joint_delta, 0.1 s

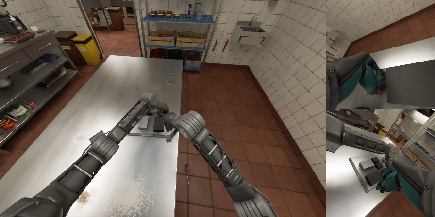R joints 46 9 -50 105 36 -88 18, 487 83 972, -2 1 -100, 70 71 0, 0, tips 14 65 113, 20 39 120, 5 37 118, -10 43 55. L joints 46 15 -28 55 48 -71 -40, 671 179 790, -9 10 -99, -63 77 14, 0, tips 18 -43 104, 19 -53 108, 6 -43 68, -10 -41 61. Torso joints 329. Base. Head 19 52. Camera 231 24 1486, 58 20 -79, 32 -95 0

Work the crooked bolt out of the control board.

Rt503500500i499497499m500500500r500499500 L499500500501500501500501t500501502i500501499m500500500r500500500 B500500500
